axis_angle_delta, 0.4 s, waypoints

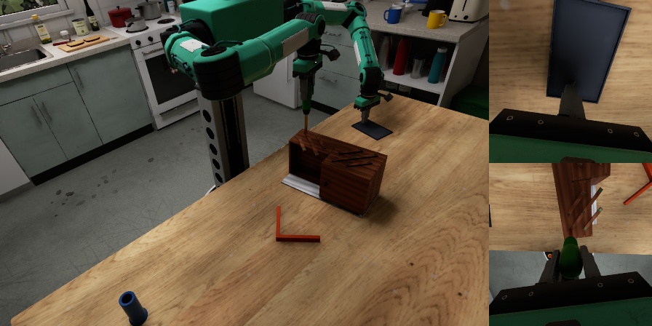R 402 -3 1080, 1 0 -100, 21 -98 0, 34. L 391 419 780, 0 0 -100, -19 -98 0, 0. Base. Camera 1002 -740 1544, -63 47 -61, 65 75 -10

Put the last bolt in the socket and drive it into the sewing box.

right position: 0.1 0.0 -0.4; rotation: 0.32 0.08 -0.95 0.5; gripper: 0.0
left position: 0.0 0.0 0.0; rotation: -0.02 0.17 -0.99 0.7; gripper: 0.0
base: 0.0 0.1 0.0
